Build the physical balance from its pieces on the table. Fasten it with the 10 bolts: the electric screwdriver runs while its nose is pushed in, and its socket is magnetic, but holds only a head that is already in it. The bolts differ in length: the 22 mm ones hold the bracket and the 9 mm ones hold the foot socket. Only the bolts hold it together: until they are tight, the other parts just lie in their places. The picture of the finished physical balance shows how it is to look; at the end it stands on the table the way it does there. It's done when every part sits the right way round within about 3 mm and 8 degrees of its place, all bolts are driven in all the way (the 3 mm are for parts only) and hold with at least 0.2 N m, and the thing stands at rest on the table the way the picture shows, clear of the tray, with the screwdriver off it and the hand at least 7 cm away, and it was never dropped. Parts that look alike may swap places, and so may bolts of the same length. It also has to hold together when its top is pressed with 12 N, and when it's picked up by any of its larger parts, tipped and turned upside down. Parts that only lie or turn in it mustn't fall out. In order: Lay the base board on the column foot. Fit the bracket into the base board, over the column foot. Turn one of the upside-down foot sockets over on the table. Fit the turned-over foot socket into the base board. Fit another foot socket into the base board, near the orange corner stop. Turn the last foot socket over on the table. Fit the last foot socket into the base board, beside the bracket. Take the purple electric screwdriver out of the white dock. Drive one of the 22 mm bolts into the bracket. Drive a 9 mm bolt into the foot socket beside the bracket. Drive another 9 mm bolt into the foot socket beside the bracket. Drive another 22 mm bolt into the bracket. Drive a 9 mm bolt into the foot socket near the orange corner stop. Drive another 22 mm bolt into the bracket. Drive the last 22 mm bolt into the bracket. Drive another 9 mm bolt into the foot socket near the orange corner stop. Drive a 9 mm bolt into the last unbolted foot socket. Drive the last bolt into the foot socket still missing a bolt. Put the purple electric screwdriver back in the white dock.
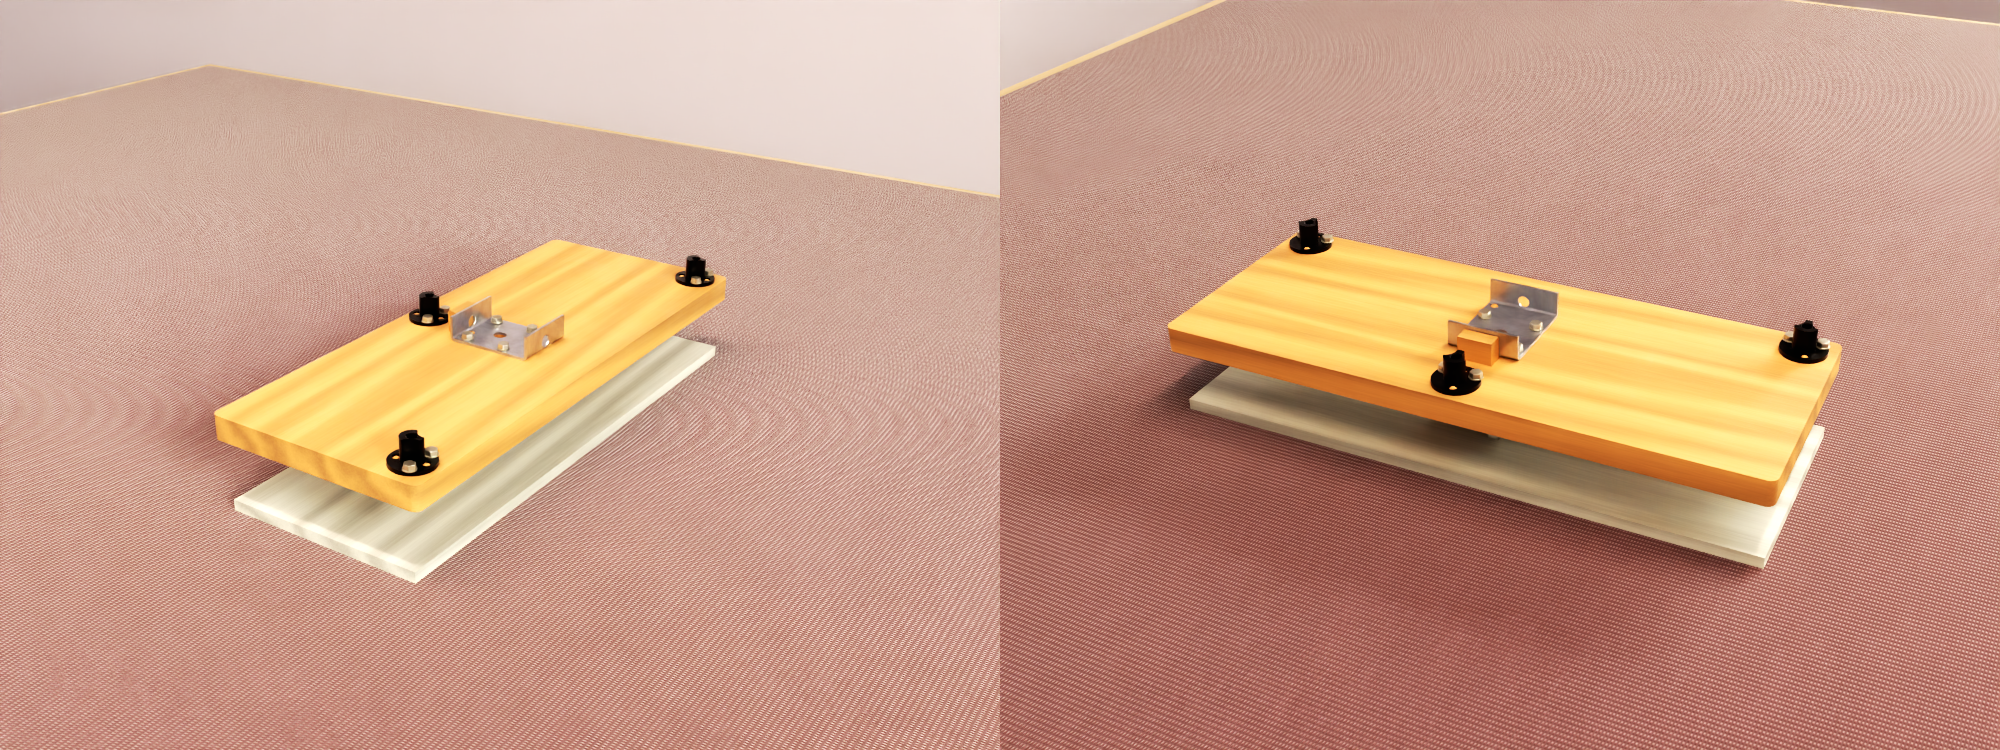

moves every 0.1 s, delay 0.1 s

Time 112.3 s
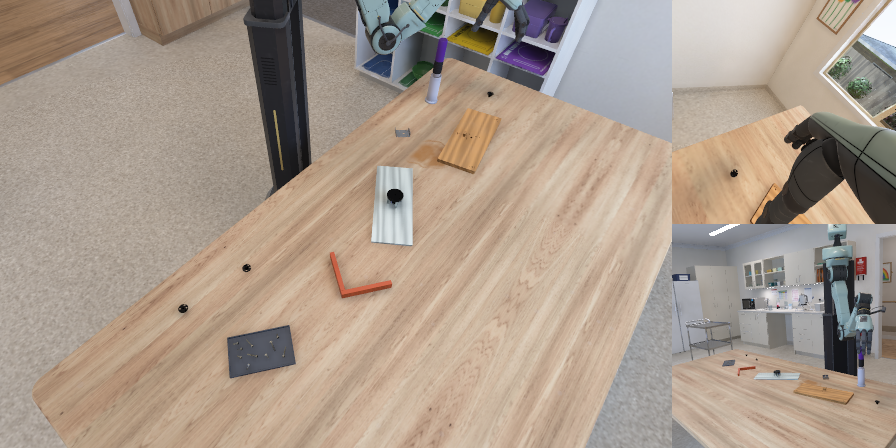C551 R631668581499600501595501468115t519487648i527625649m505626650r484626645e537667575

R500500504 B500500438
R500499504 B500500439
R500499505500499500500 B500500443
R500500506 B500500446
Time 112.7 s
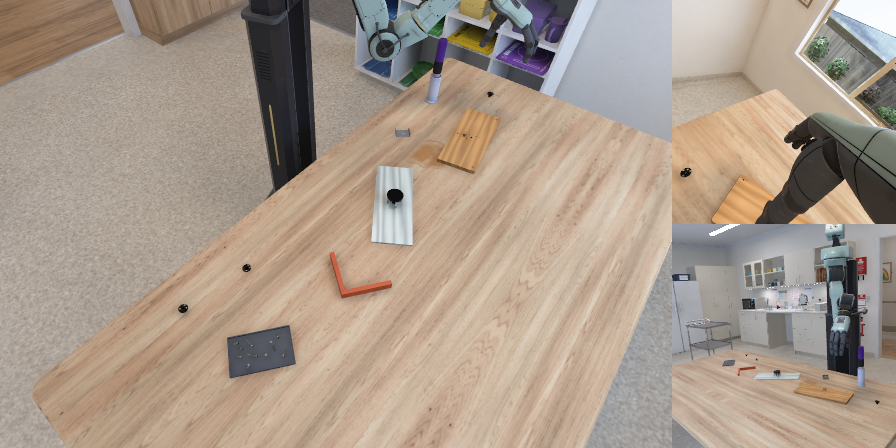C551 R629668554499600501587501450115t519487648i527625649m505626650r484626645e536667565

R501500507500498500500 B500500450
R502500508 B500500454
R502500509500498500500 B500500459
R502500510500498500500 B500500464
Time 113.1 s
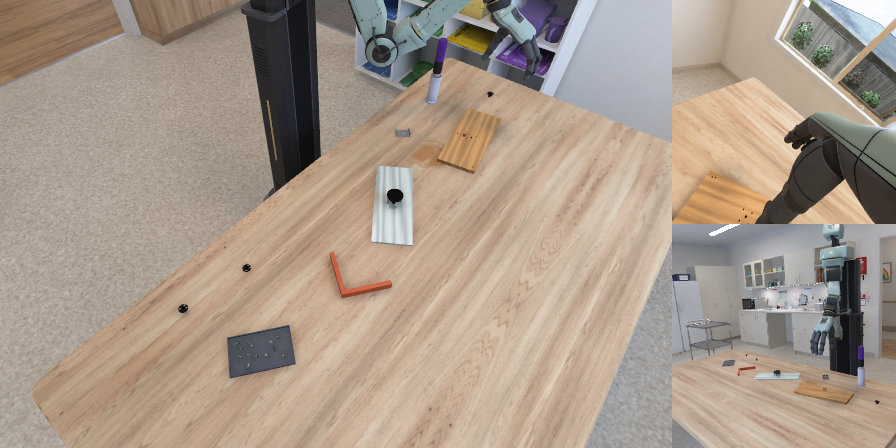C551 R625668535500600501580501440115t519487648i527625649m505626650r484626645e534667558

R503500511500498500500 B500500469
R504500511500498500500 B500500474
R504500512500498500500 B500500480
R504500512500497500500 B500500486
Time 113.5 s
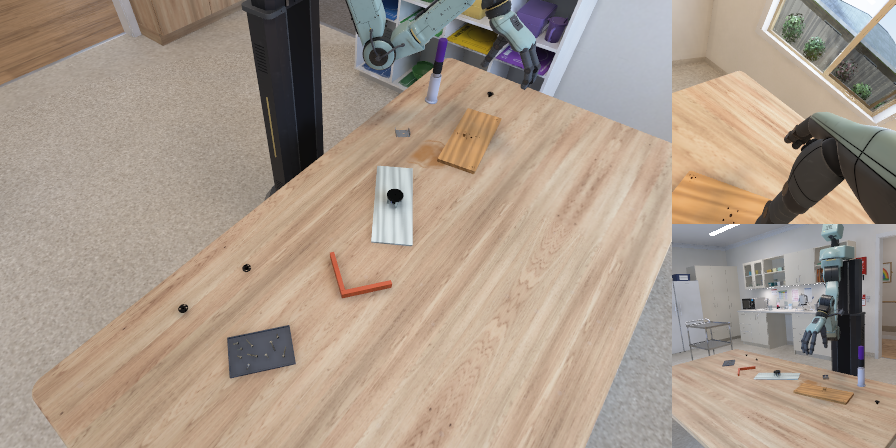C551 R623668527500600501576501435115t519487648i527625649m505626650r484626645e533666556

R504500513500497500500 B500500492
R505500513500497500500
R504500512
R503500509500499500500
